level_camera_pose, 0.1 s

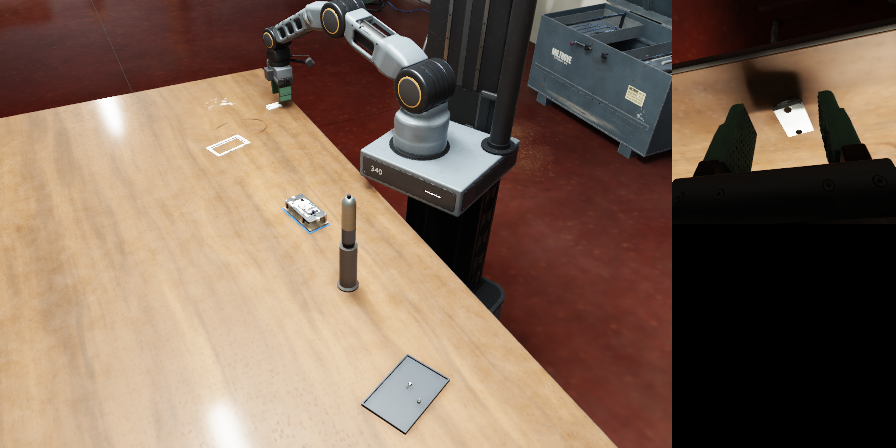R -182 893 1856, 1 100 0, 42 -1 -91, 56. Base. Camera 934, 0 61 79, 100 0 0
R455723714501600500542499409056 B500500500

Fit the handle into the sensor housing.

R453719713502600499509499400061
